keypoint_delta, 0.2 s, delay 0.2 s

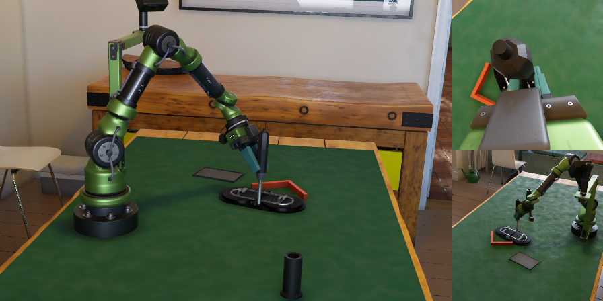R 111 564 1744, 47 78 -41, -63 -3 -78, 28. Camera 1449, 1 29 96, 100 -3 0

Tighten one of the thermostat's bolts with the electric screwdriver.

R493503496490494479524497523
